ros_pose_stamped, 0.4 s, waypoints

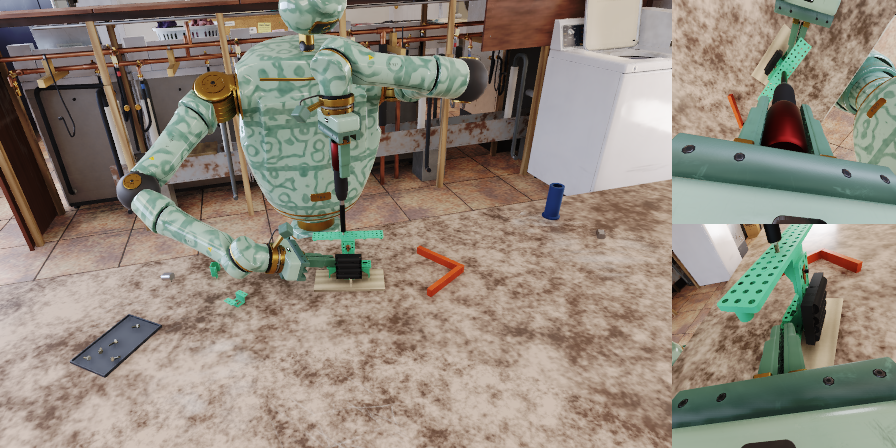R 416 -31 811, -17 93 -33, 98 18 0, 3. L 421 7 1042, 1 1 -100, -98 -18 -1, 35. Base. Camera 1264 -163 1392, -86 16 -49, 21 98 -5
right_pose: {position: {x: 0.4162, y: -0.0307, z: 0.8106}, orientation: {x: -0.521, y: -0.626, z: -0.371, w: 0.447}}
right_gripper: {position: 0.0027}
left_pose: {position: {x: 0.4206, y: 0.0069, z: 1.0420}, orientation: {x: -0.770, y: 0.639, z: 0.000, w: 0.006}}
left_gripper: {position: 0.0353}
base: {forward: 0.0000, left: 0.0000, turn_left: 0.000}

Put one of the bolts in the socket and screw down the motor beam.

right_pose: {position: {x: 0.4163, y: -0.0317, z: 0.8054}, orientation: {x: -0.525, y: -0.628, z: -0.367, w: 0.442}}
right_gripper: {position: 0.0065}
left_pose: {position: {x: 0.4209, y: 0.0074, z: 1.0397}, orientation: {x: -0.770, y: 0.638, z: 0.000, w: 0.006}}
left_gripper: {position: 0.0011}
